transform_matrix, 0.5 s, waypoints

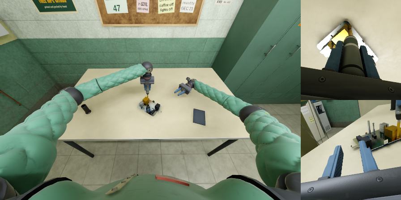R 776 -246 121, -57 82 -5, 82 58 0, 31. L 807 15 147, 3 0 -100, 0 -100 0, 29. Base. Head -1 47. Camera 144 -4 733, 67 -1 -74, -1 -100 0
right matrix: -0.034 0.818 -0.574 0.776 0.042 0.575 0.817 -0.246 0.999 0.004 -0.054 0.121; gripper: 0.031
left matrix: 1.000 0.002 0.028 0.807 0.002 -1.000 0.001 0.015 0.028 -0.001 -1.000 0.147; gripper: 0.029
base: 0.000 0.000 0.000
head: -0.011 0.825

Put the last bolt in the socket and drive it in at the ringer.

right matrix: -0.036 0.818 -0.574 0.776 0.044 0.575 0.817 -0.246 0.998 0.004 -0.057 0.121
left matrix: 1.000 0.002 0.030 0.807 0.003 -1.000 -0.002 0.015 0.030 0.002 -1.000 0.141; gripper: 0.000
